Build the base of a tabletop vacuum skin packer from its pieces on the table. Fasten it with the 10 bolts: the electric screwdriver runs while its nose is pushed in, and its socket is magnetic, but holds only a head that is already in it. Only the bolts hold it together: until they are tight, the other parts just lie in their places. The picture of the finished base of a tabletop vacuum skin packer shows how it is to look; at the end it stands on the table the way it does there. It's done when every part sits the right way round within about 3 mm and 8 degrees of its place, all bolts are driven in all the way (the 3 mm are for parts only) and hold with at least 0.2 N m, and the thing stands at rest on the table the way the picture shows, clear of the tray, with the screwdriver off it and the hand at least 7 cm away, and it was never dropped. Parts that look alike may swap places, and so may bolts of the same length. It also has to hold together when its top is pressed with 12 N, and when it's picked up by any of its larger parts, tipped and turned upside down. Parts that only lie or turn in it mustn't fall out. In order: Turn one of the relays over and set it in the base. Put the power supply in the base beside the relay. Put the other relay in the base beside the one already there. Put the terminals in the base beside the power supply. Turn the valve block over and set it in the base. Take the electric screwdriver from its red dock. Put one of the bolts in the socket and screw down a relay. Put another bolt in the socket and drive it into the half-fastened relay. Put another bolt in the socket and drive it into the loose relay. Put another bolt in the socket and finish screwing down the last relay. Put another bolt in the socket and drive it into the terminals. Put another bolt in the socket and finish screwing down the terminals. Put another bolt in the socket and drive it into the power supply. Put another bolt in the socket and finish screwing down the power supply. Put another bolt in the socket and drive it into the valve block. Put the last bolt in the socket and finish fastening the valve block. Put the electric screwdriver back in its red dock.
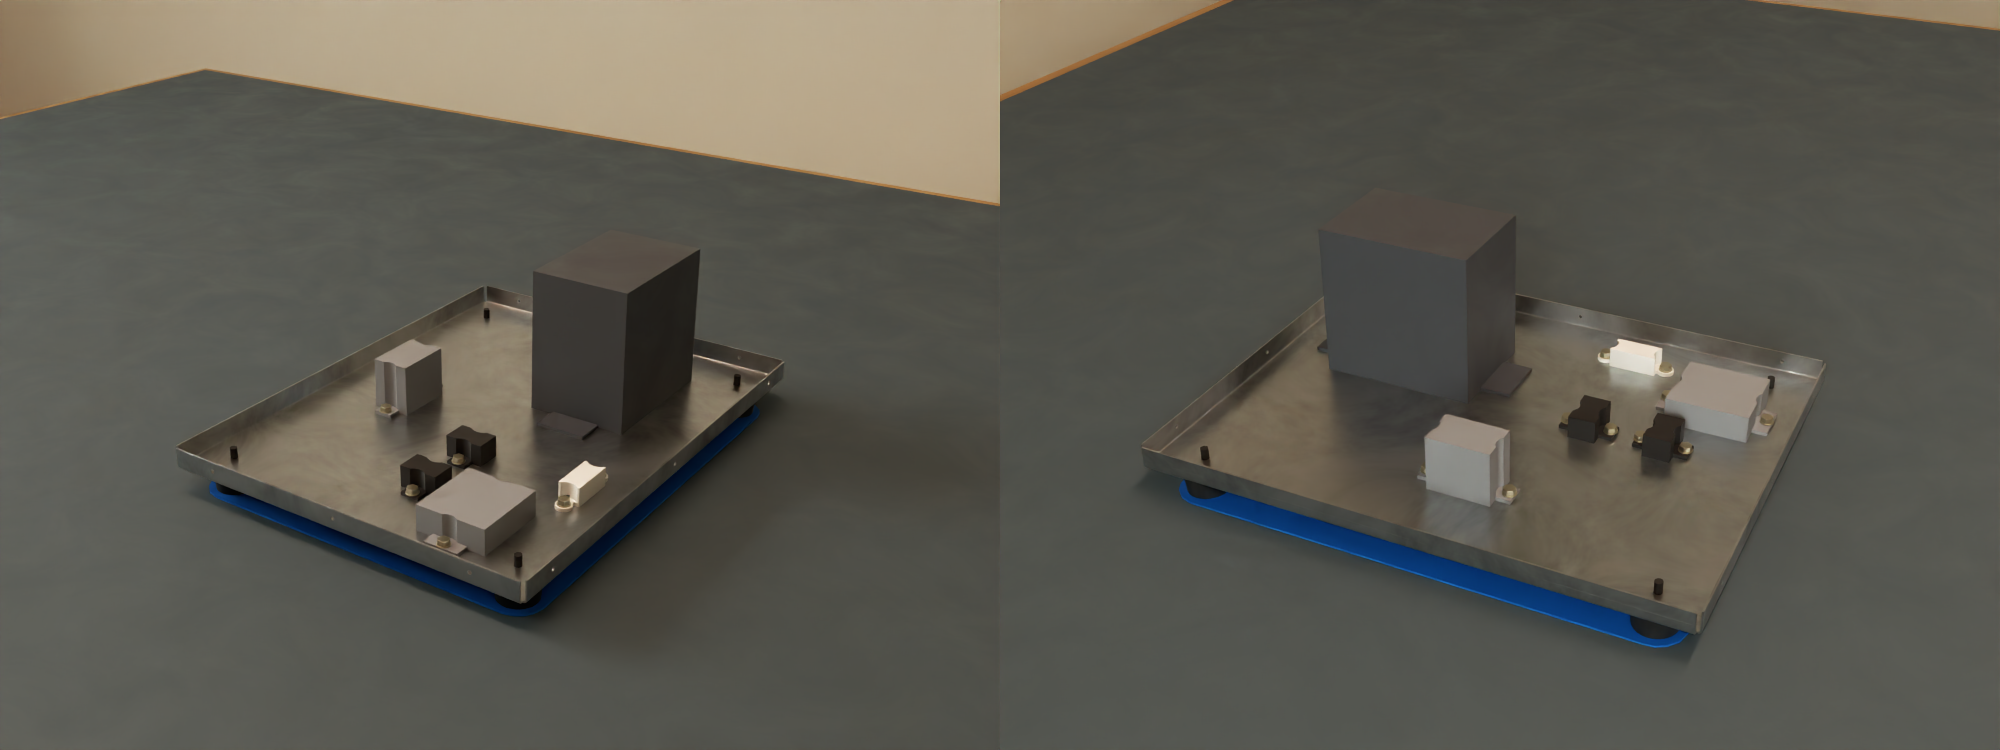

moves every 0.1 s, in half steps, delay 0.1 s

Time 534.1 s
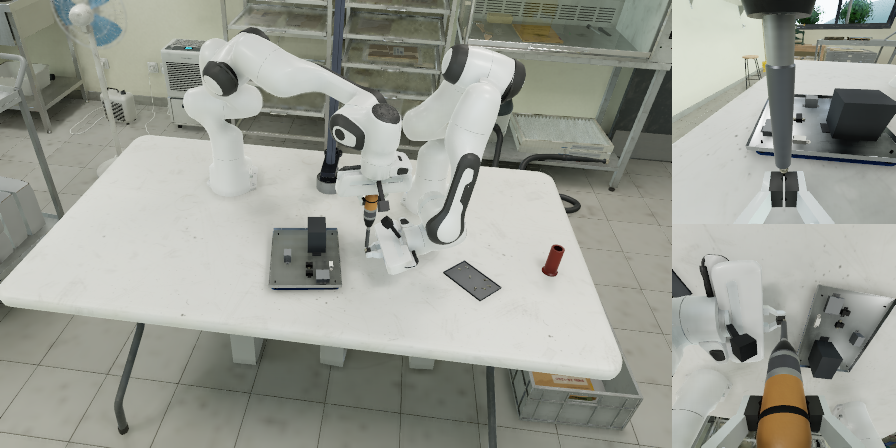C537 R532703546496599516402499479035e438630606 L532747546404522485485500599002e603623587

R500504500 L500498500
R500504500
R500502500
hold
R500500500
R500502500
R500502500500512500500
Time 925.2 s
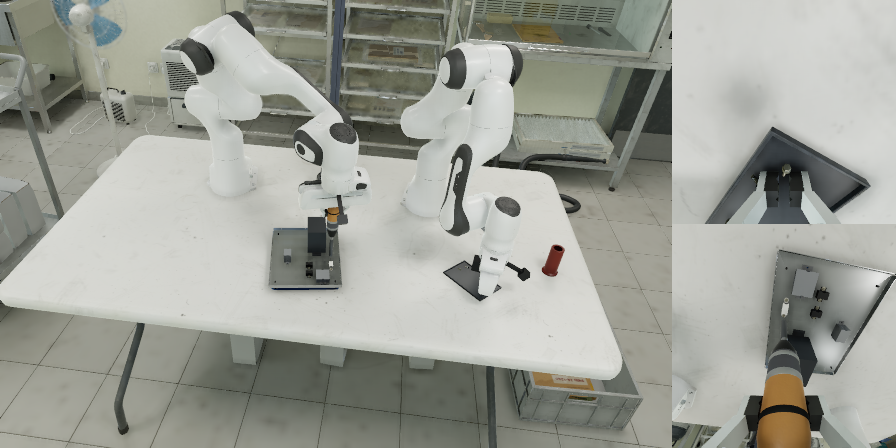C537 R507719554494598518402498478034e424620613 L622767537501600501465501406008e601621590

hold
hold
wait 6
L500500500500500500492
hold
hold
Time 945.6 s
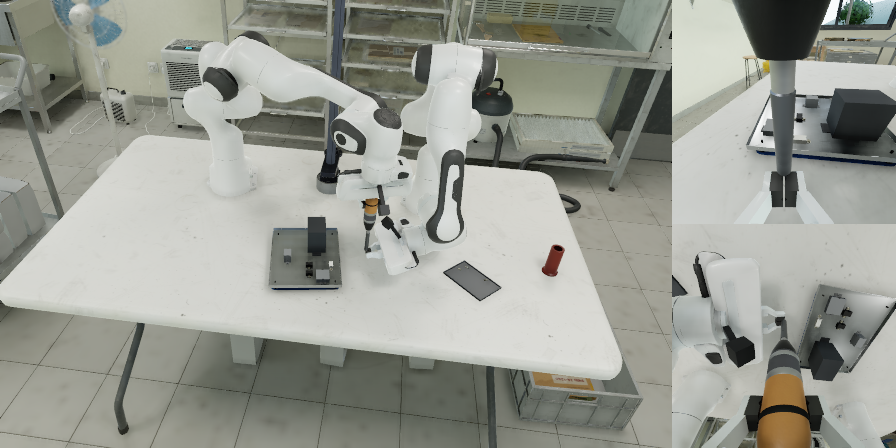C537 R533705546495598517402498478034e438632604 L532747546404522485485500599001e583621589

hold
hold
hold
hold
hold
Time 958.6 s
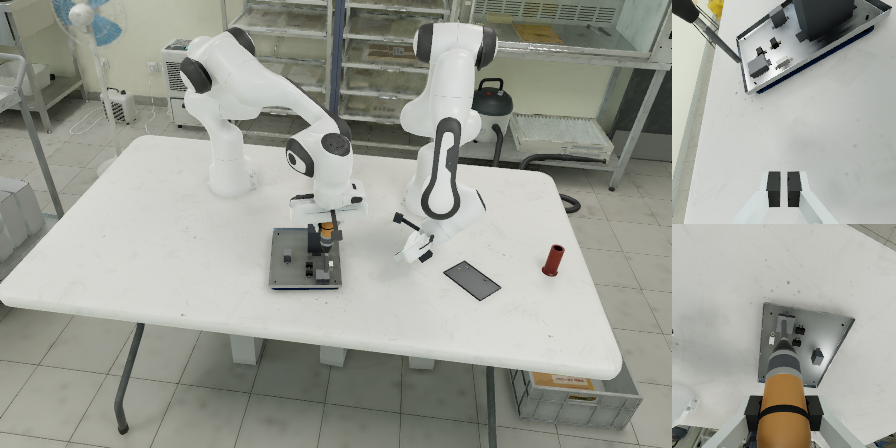C537 R502717531495598518402499478034e424629603 L556749543430571492535544583006e585611605

L531508498462554467500
R502500500498500500500 L531508498462558465500
L533506499462562467500
L535506499466564468500
L537508500468566469500
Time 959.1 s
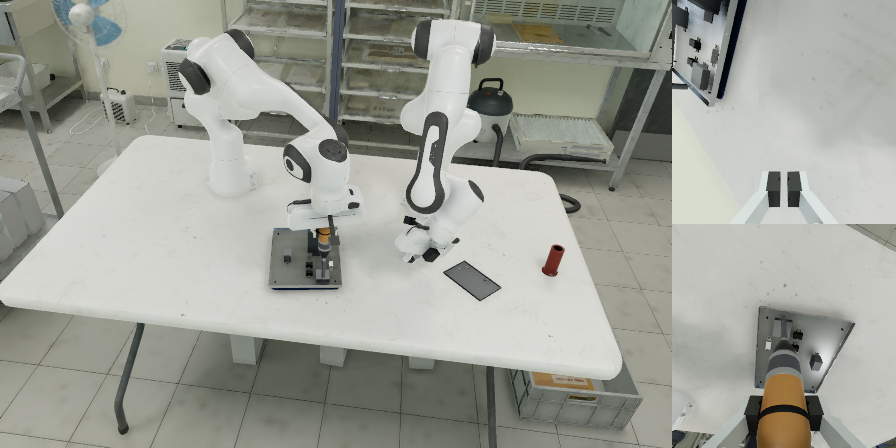C537 R502719530495598517402499478034e424629603 L565751542450587496582548532006e584610607

L536508502472570469500
L538506506478574469500
L540504506482576470500
L539504508484578470500
L541506511488580471500
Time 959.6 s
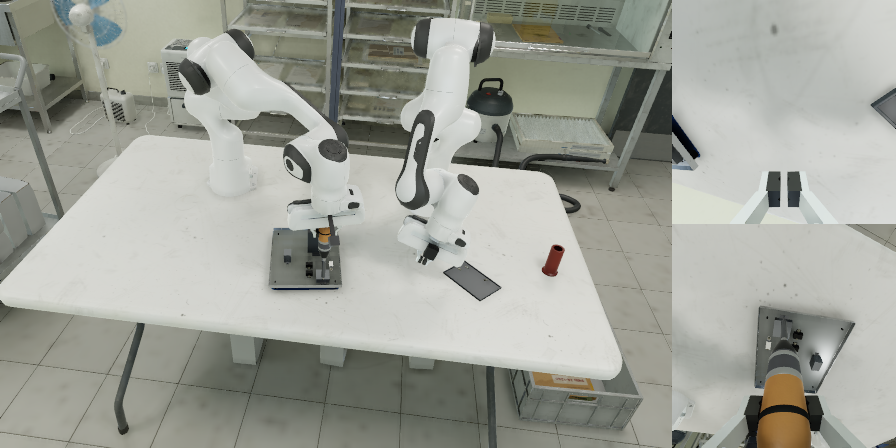C537 R502719530495598517402499478034e424629603 L576752543475597501589523461006e584610608

L543504511489582473500
L544504514490582478500
L542504513491582484500
L542506515494582489500
L540506515497582493500
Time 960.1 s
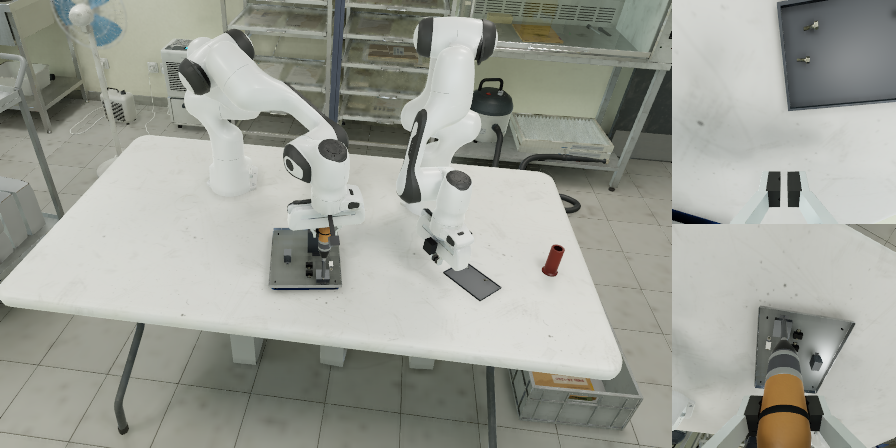C537 R502719530495598517402499478034e424629603 L587753547497600501536502407006e587609609

L538506514499580496500
L537506516498578498500
L535506518498576500500
L533504517500572500500
L533506517500570500500
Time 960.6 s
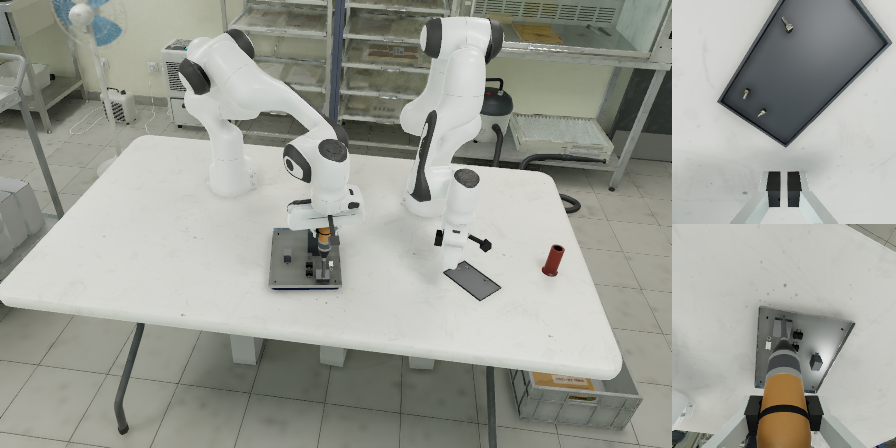C537 R502719530495598517402499478034e424629603 L597755551500600500462500407006e591609609

L531508517500566500500
L527512516500560500500
L522518513500546500500
L514522509500532500500
L507520506500516498500
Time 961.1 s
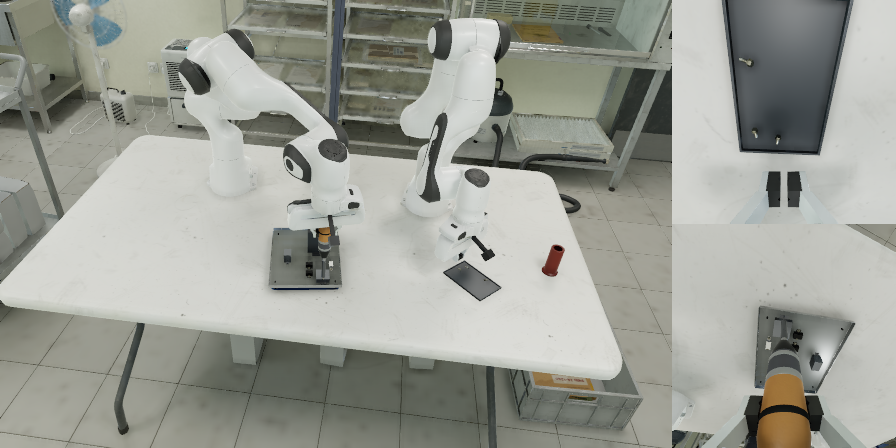C537 R502719530495598517402499478034e424629603 L604758555500600500419500441006e596610606

L504512501e493508484
L500506500
hold
hold
hold
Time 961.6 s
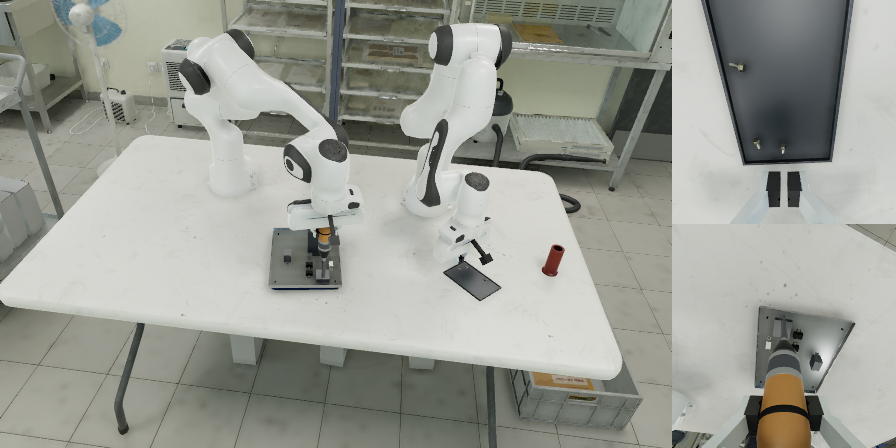C537 R502719530495598517402499478034e424629603 L605761555501600500417501444006e595611604

hold
hold
hold
hold
hold
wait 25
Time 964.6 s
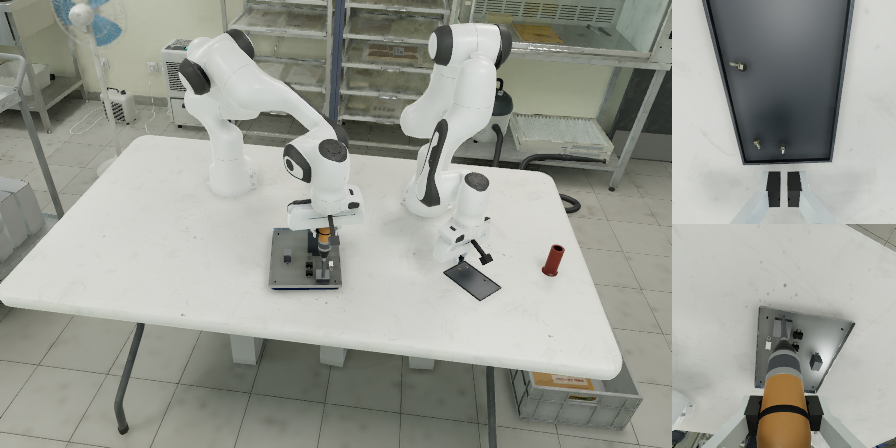C537 R502719530495598517402499478034e424629603 L605761555501600500417501444006e595611604

hold
hold
hold
hold
hold
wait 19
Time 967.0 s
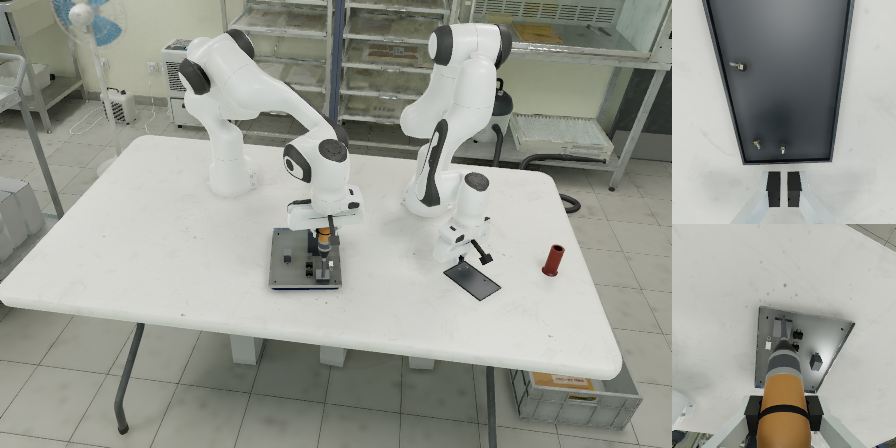C537 R502719530495598517402499478034e424629603 L605761555501600500417501444006e595611604

hold
hold
hold
hold
hold
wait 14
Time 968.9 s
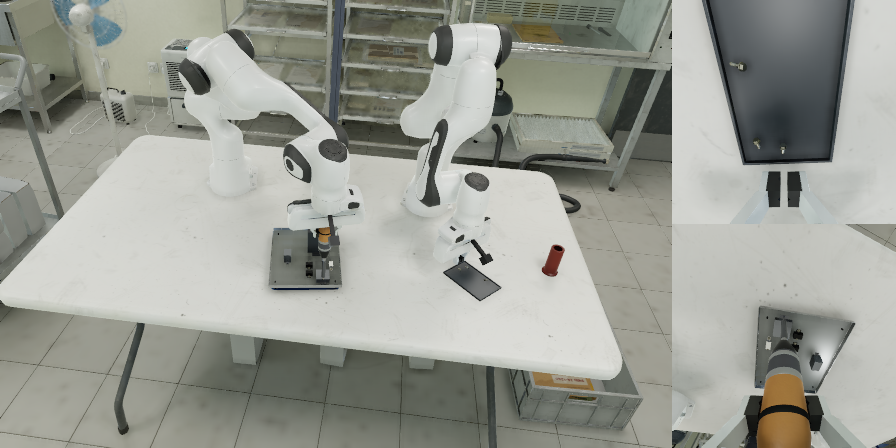C537 R502719530495598517402499478034e424629603 L605761555501600500417501444006e595611604

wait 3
R498500498
R499504496
R499506496
R500506498
R500506500
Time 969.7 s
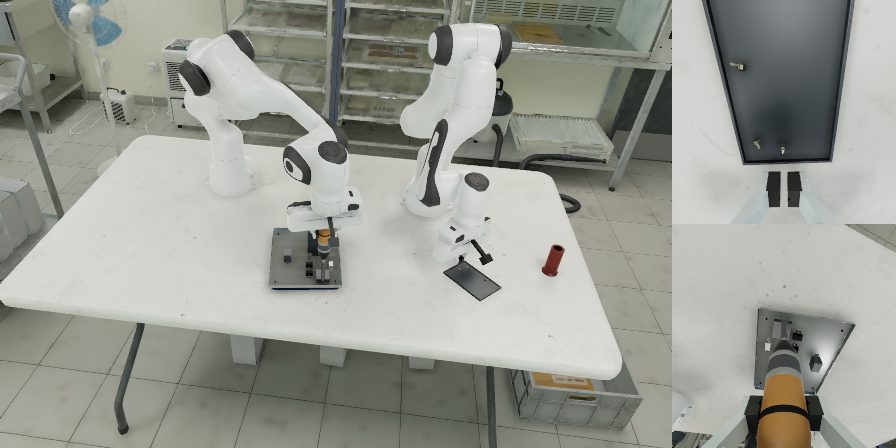C537 R502720530495598517402499478034e424630602 L605761555501600500417501444006e595611604

R500506502
R500506502
R500504502
R500504500
R500502500
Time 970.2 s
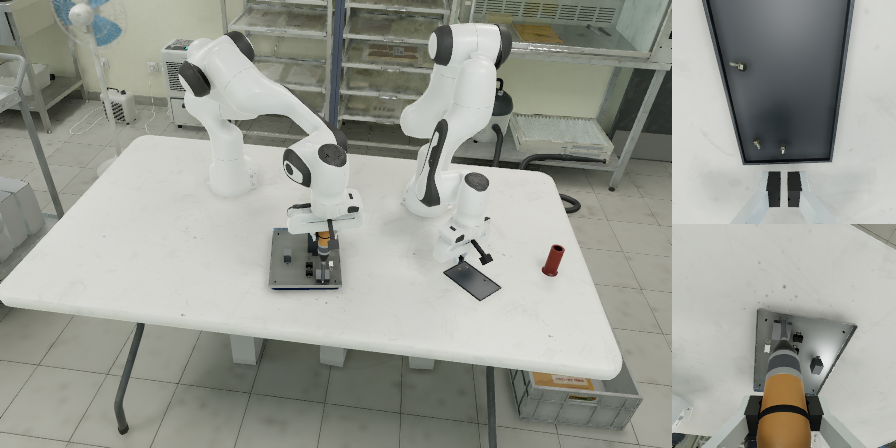C537 R501722530495598517402499478034e424630602 L605761555501600500417501444006e595611604

R500502500
R500502500
R500502500
R500504500
hold
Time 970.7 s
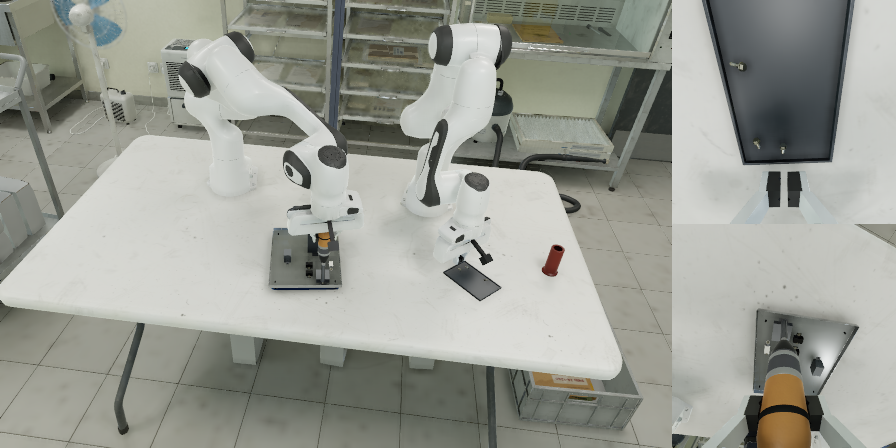C537 R502723530495598517402499478034e424631602 L605761555501600500417501444006e595611604

hold
hold
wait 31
R500502500
R500506500
R500510500
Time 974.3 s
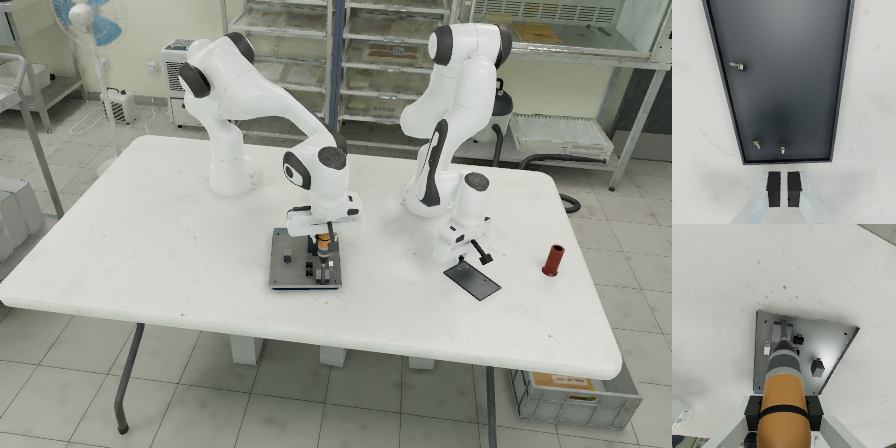C537 R501724530495598517402499478034e425631601 L605761555501600500417501444006e595611604

R500512500
hold
hold
hold
hold
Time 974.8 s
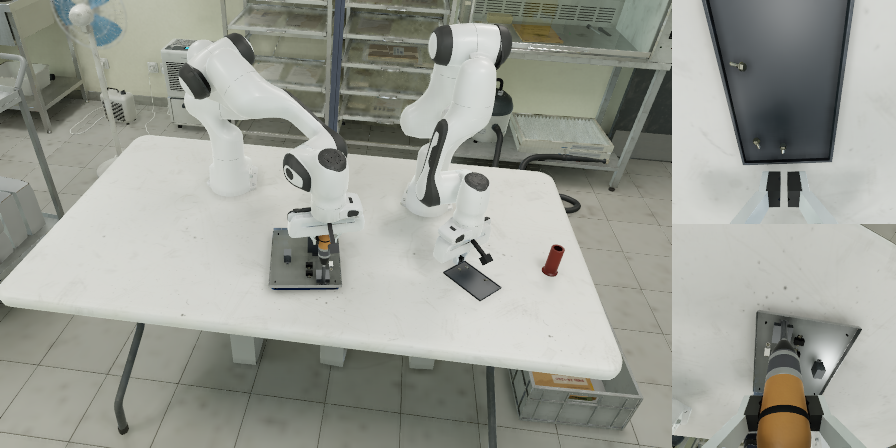C537 R502724530495598517402499478034e425631601 L605761555501600500417501444006e595611604

R500508502
hold
hold
R498510500
hold
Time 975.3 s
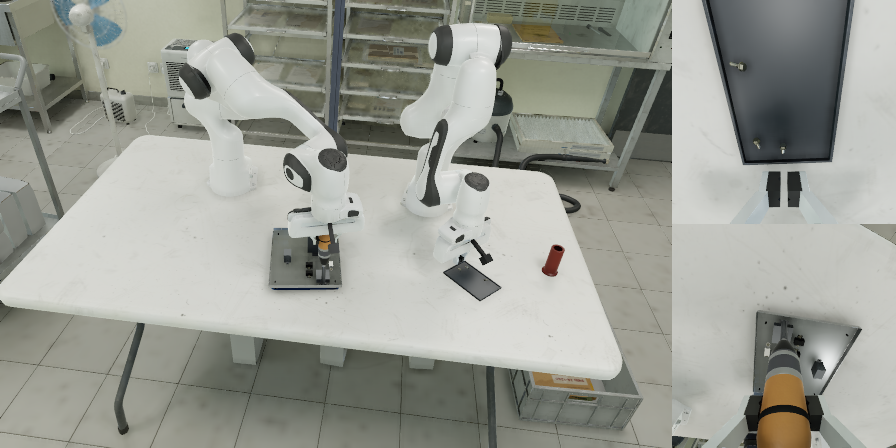C537 R502725530495598517402499478034e425631601 L605761555501600500417501444006e595611604

hold
hold
hold
hold
hold
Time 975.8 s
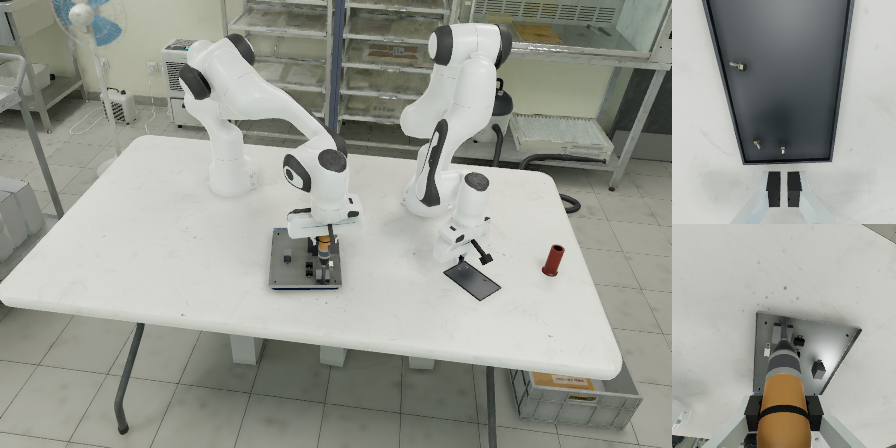C537 R502725530495598517402499478034e425632601 L605761555501600500417501444006e595611604

hold
R500510502
hold
hold
hold
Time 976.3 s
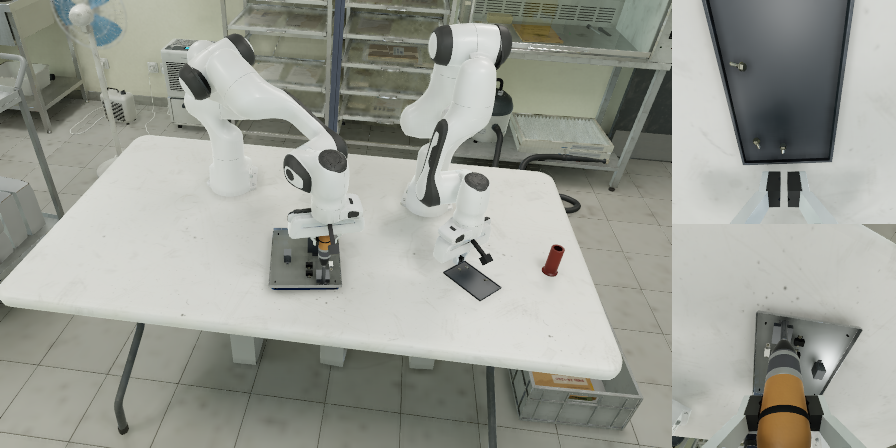C537 R502725530495598517402499478034e425632601 L605761555501600500417501444006e595611604

hold
hold
hold
hold
R498510502
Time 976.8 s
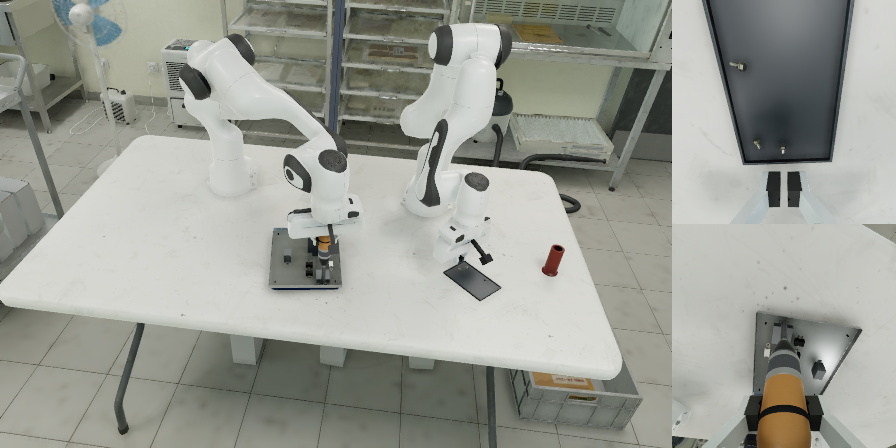C537 R502725530495598517402499478034e425632601 L605761555501600500417501444006e595611604

hold
hold
hold
hold
hold
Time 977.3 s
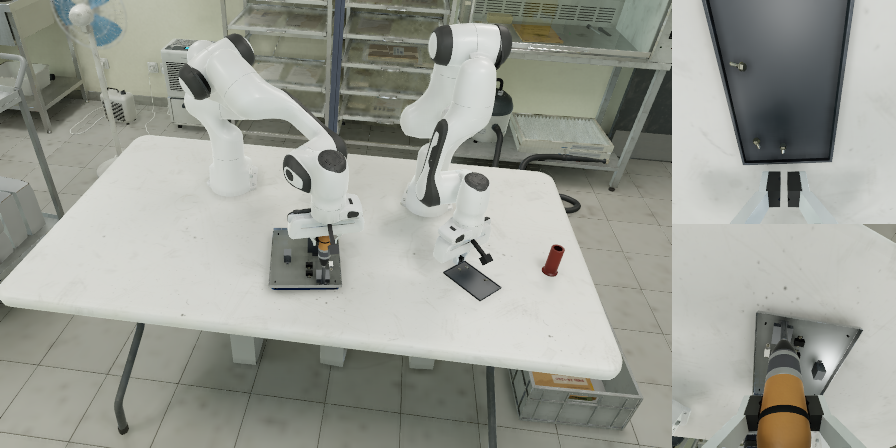C537 R502725530495598517402499478034e425632601 L605761555501600500417501444006e595611604

hold
hold
hold
R500510500
hold
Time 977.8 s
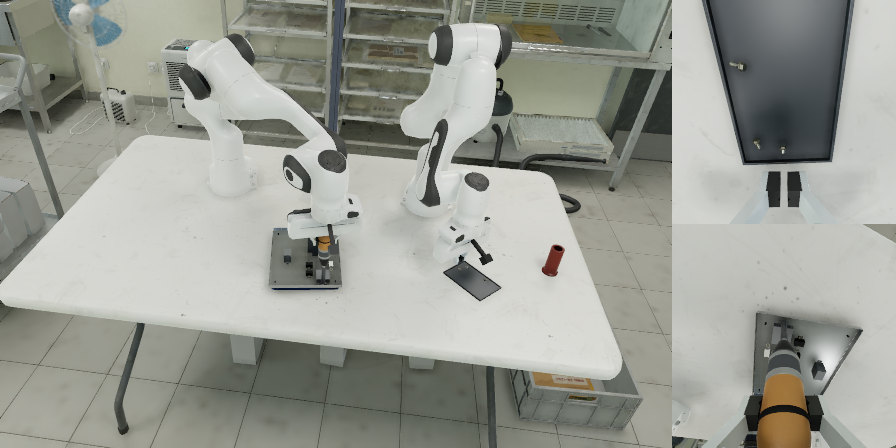C537 R502726530495598517402499478034e425632601 L605760555501600500417501444006e595611604

hold
R498508502
hold
hold
hold
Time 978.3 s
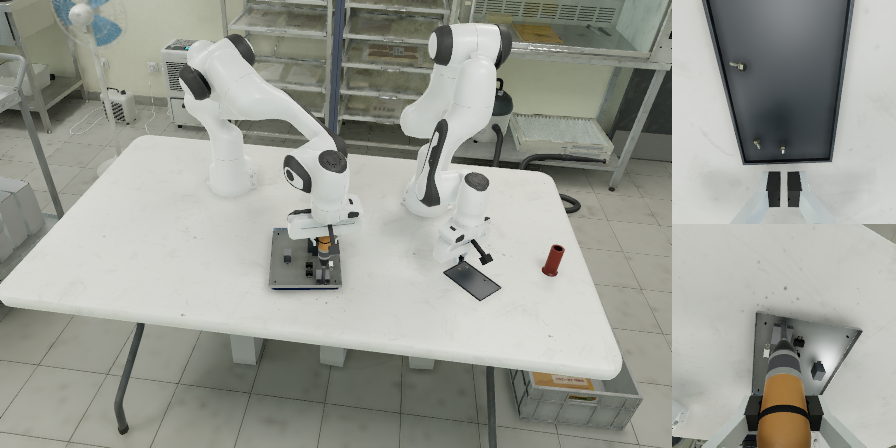C537 R502726530495598517403499477035e425632601 L605761555501600500417501444006e595611604

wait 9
R500510502
hold
hold
hold
hold
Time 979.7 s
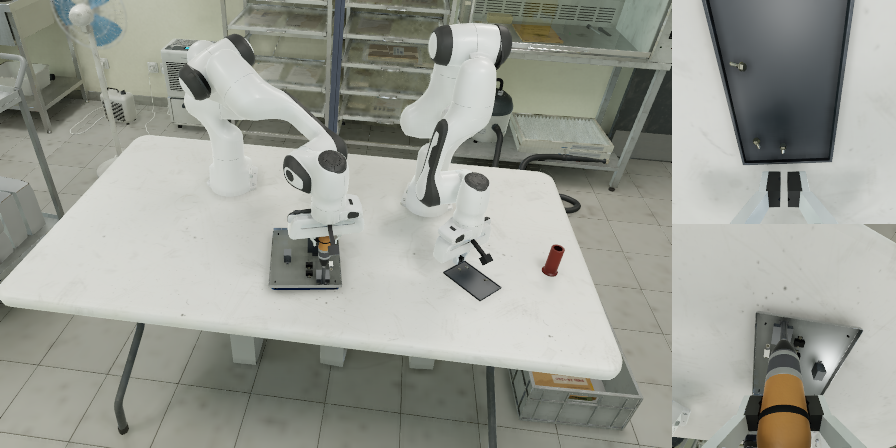C537 R502726530495598517402499478035e425632601 L605761555501600500417501444006e595611604

hold
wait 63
R498508500 L500500500500500500495
R498504500 L500506502500502500500
R498500502 L499512504500504500500
R500494502 L501520506500504500500
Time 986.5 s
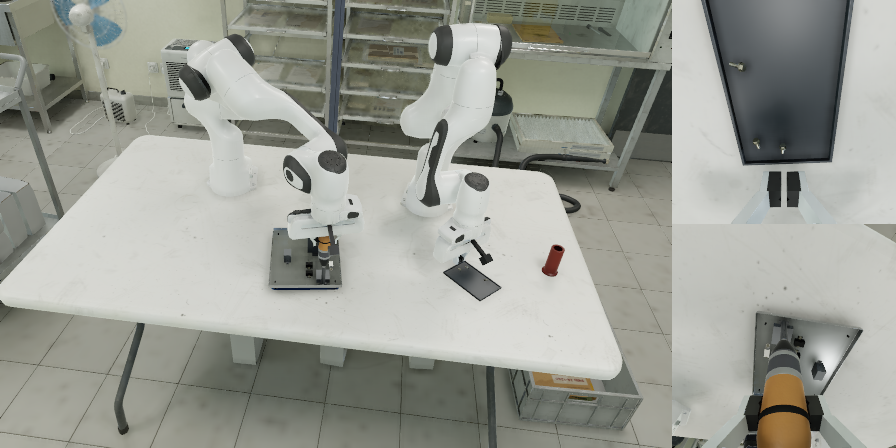C537 R502725530495598517402499478035e425632601 L605761556501600500416501445000e595612602

R500486500 L501522504500504500500
R500476498 L500520502
R498464498 L500512498
R500470498 L503506495
R500480498 L506502491
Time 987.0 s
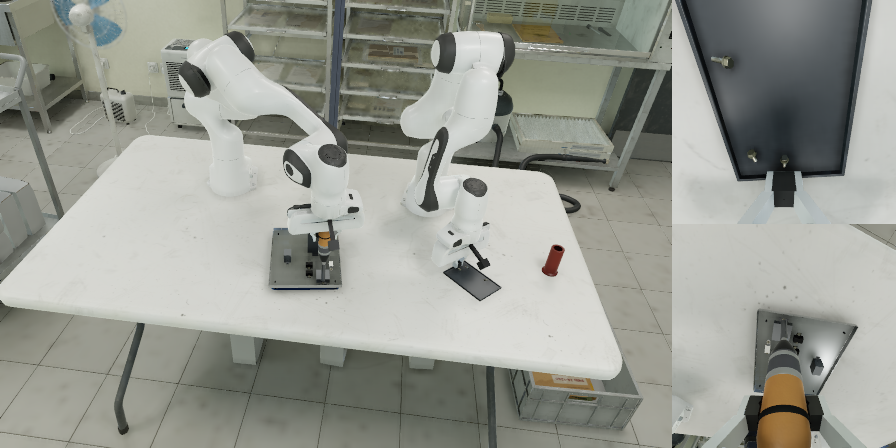C537 R502720530495598517402499478035e424630602 L605766556501600501415501447000e597615597

R500488498 L506500491
L506500491
L504500493
hold
L500500498
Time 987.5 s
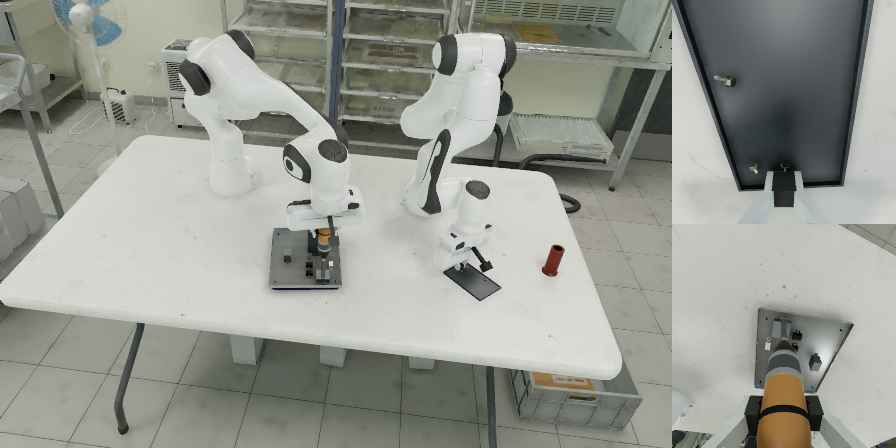C537 R502718530495598517402499478035e424629603 L606766554501600501415501447000e597615597

hold
L500498502
L497496503500500502514
L498486502500500502510
L500478502
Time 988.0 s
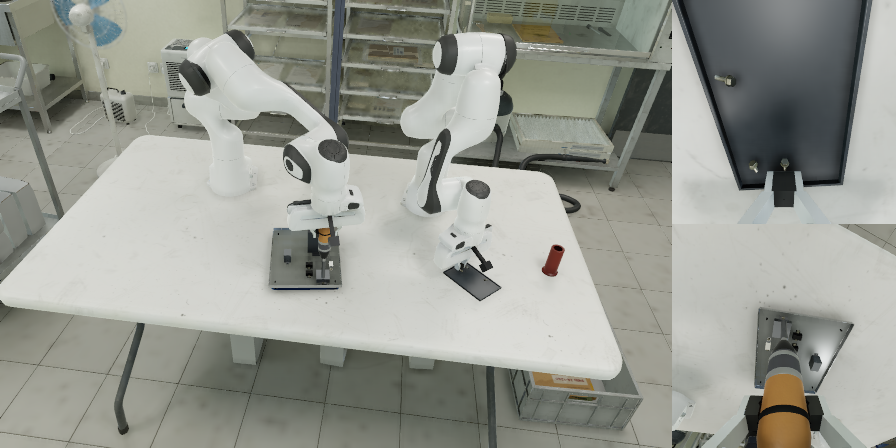C537 R502718529495598517402499478035e424629603 L606765554500600500415500447000e598615598

L500476500
L502482500
L502488498
L500496498
hold
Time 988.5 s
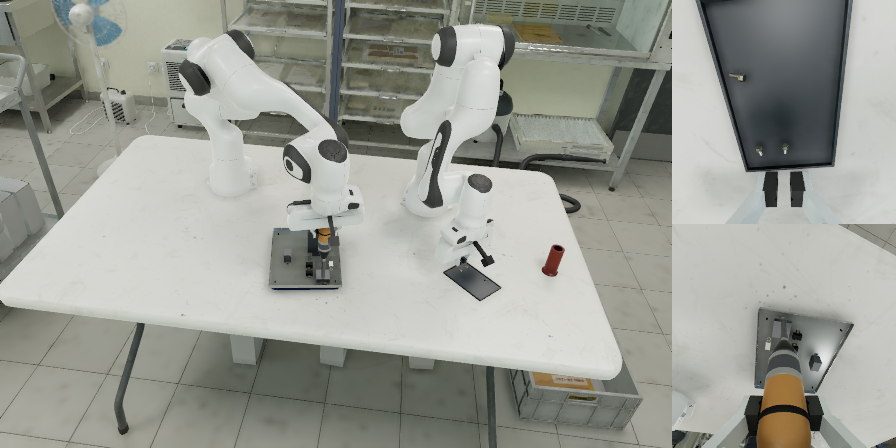C537 R502718529495598517402499478035e424629603 L606761554500600500415500447010e597612603

hold
Le541500507
hold
hold
L500500500
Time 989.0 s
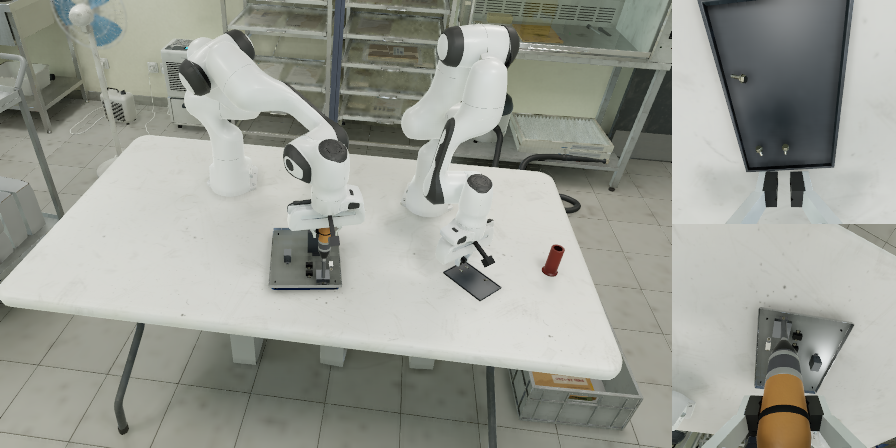C537 R502718529495598517402499478035e424629603 L606761554501600500415501447010e601612604

hold
R500498500 L500502502500500500500
hold
L500500500
hold
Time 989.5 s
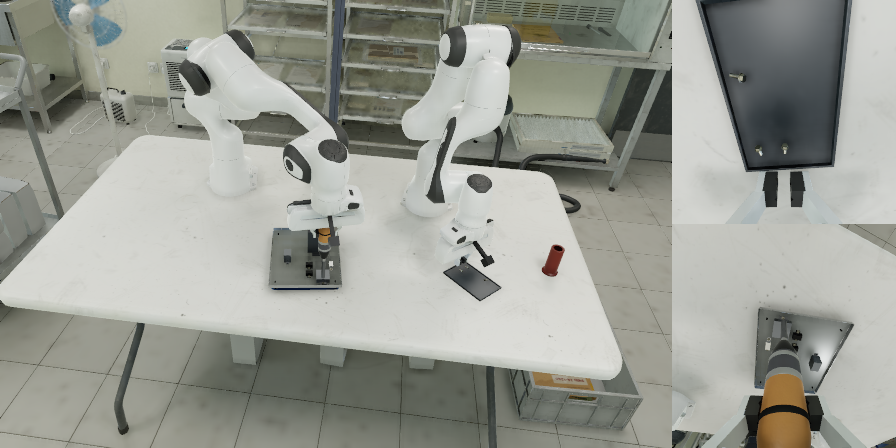C537 R502718529495598517402499478035e424629603 L606761554500600500415500447010e602612604

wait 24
L500502500
L498512502500496500500
L497520503500494500500
L497524503
L498522502500498500500
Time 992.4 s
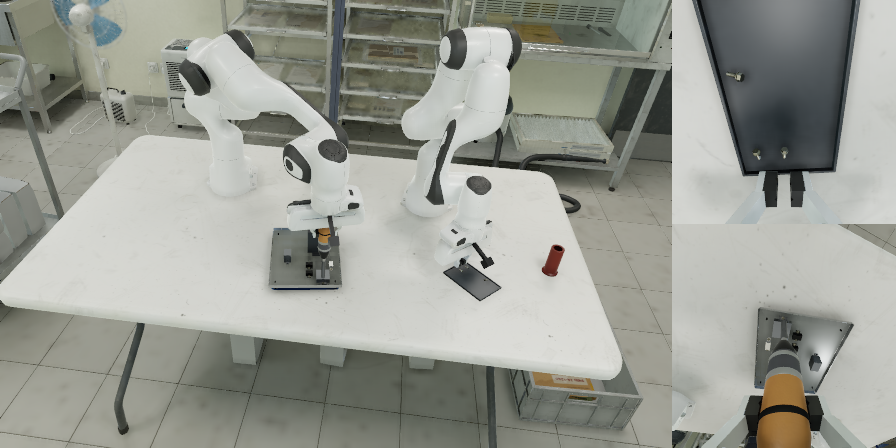C537 R502718529495598517402499478035e424629603 L606764555500600501417501445010e602614600

L498516500
L500510498
L500506500
hold
hold
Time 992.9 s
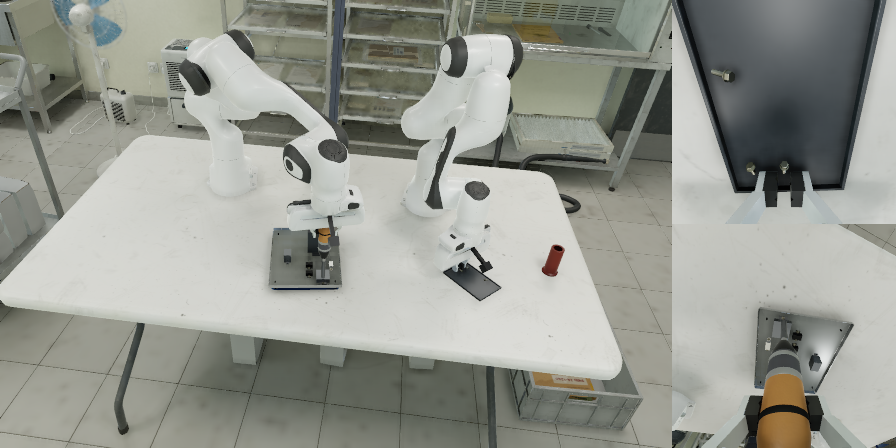C537 R502718529495598517402499478035e424629603 L605767555500600501417500444010e602616596

hold
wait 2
Le516502501
hold
hold
R500498500
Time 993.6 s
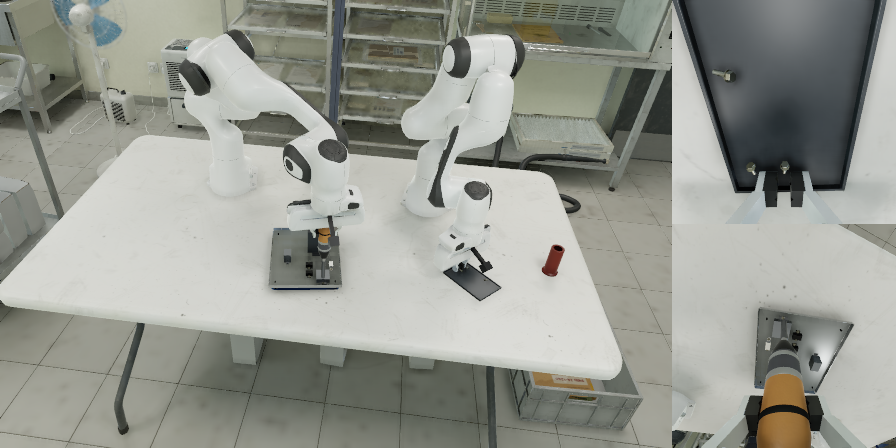C537 R502718529495598517402499478035e424629603 L606767555501600500417501444010e604616597

L500502500
hold
L500500500
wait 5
L500500500500500500490
hold
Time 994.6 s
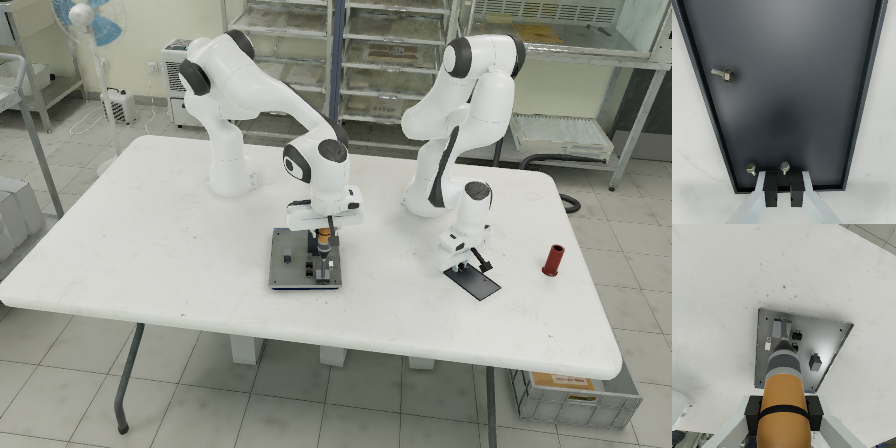C537 R502718530495598517402499478035e424629603 L606767555500600501417501444010e604616597

hold
hold
hold
hold
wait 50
R500498500500502500500 L500498500
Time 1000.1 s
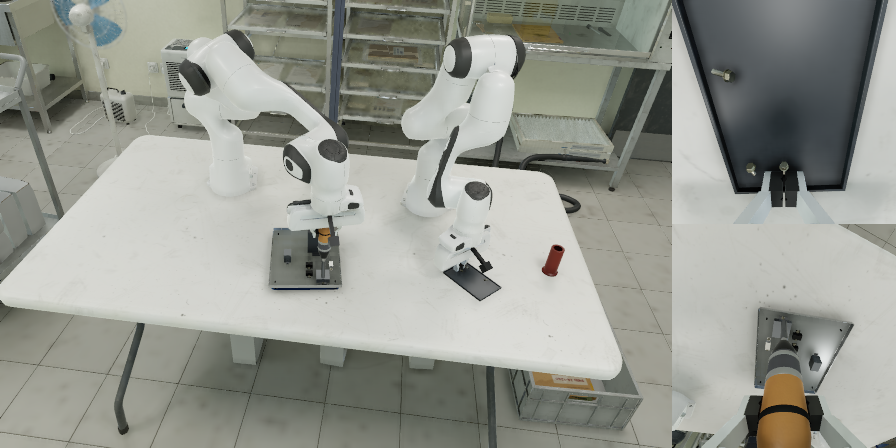C537 R502718530495598517402499478035e424629603 L606767555500600501417501444002e604616597

R498494502500506500500 L500494500
R493488505498512500500 L498488500500498500500
R486476507498526500500 L495480497500490500500
R479468512498540500500 L490474492500478500500
R473458513498552500500 L479476485500458500500
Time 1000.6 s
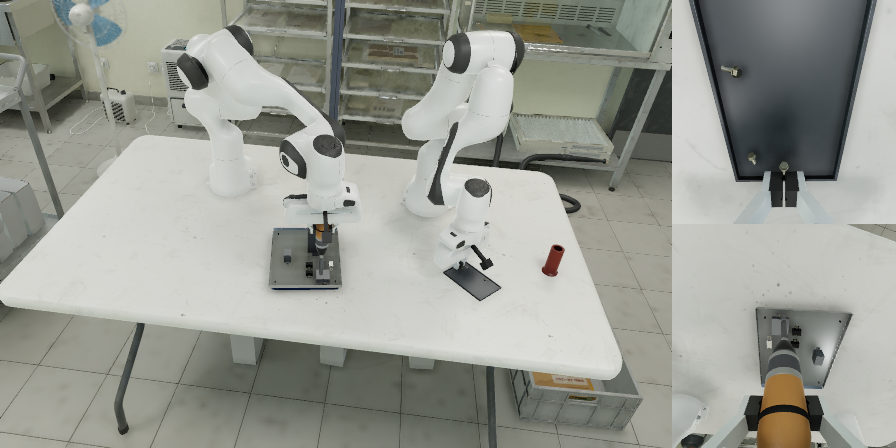C537 R499714531499599516400499498035e422625607 L604763554500600500422500437002e603614601

R470456516498558502500 L469482481500440500500
R468452516498562500500 L464488478500426500500
R468450518500562500500 L460490477500420500500
R468450516502562500500 L456490476500416500500
R475454519502560498500 L454490476500416500500
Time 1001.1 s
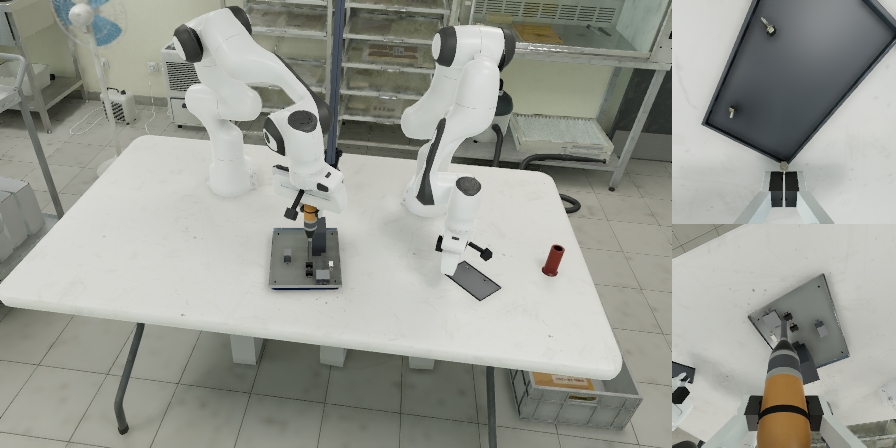C537 R491702536508599513416499554035e420614622 L595760548500600501481501402002e595612602

R490460518502552498500 L454490476500416502500
R511468517502542498500 L454492476501416504500
R539484517502528500500 L453494482505418507500
R556494514500516500500 L452494486506418511500
R548500512500506500500 L452494488508418518500e488502499
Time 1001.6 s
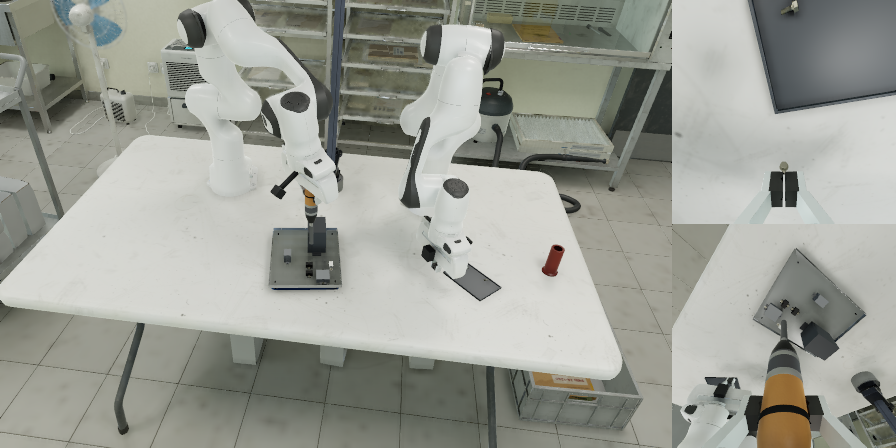C537 R496696540513599511440499580035e422611628 L582758543494600502558505419002e589612602

R528500504 L452494488509420524500
R522500501500500498500 L451492490511422527500
R528502504 L455492490513422527500
R532504505 L455492492516426530500
R534502503 L454492494520428531500
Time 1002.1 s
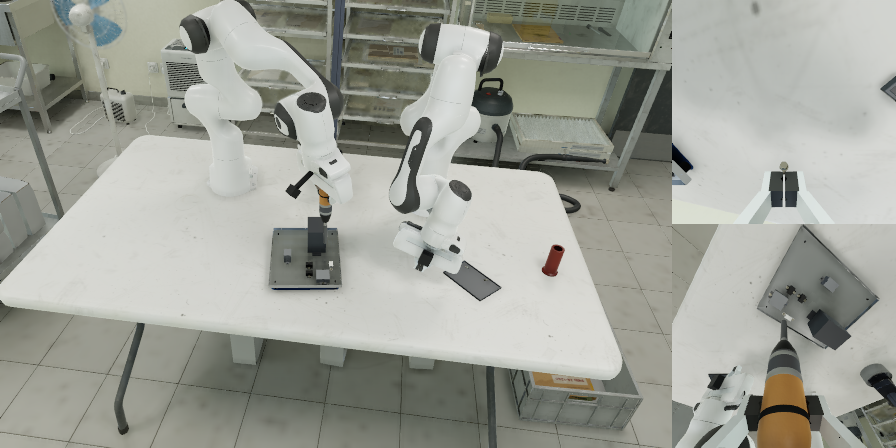C537 R504696541514598511440499580035e424612625 L569756540469595499593530481002e589613601

R536502504 L456494497524430530500
R538502506 L459494499529432529500
R538502506 L461492502531436529500
R536502506 L461490502533440529500
R536504506 L463490502535442530500
